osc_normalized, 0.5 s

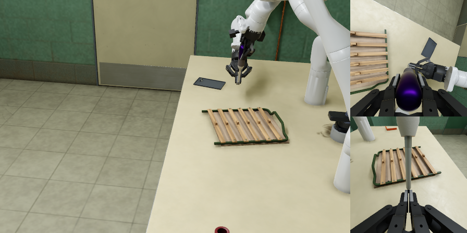R 437 -272 112, 0 82 -57, 100 0 0, 2. L 435 -172 281, 22 -35 -91, 23 -89 40, 36. Camera 543 1535 884, 9 -87 -48, -99 -12 3

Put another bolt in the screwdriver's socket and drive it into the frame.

[0.000, 0.000, 0.000, 0.000, 0.000, 0.000, 1.00, -0.006, 0.006, 0.003, -0.009, -0.071, -0.166, 1.00]
